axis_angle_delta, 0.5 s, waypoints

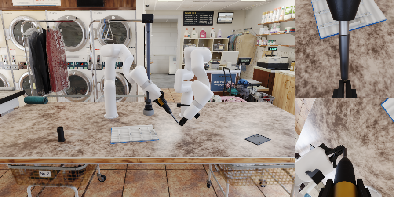R 433 88 242, 1 67 -75, -54 -62 -56, 36. L 455 227 106, -9 -57 -82, -99 17 -1, 2. Camera 1715 -6 627, -96 0 -27, 0 100 0

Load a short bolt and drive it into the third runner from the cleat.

right position: -0.1 0.5 0.0; rotation: 0.18 0.58 -0.79 5.1; gripper: 0.1
left position: 0.0 -0.1 0.1; rotation: -0.83 0.21 -0.51 0.2; gripper: 0.0
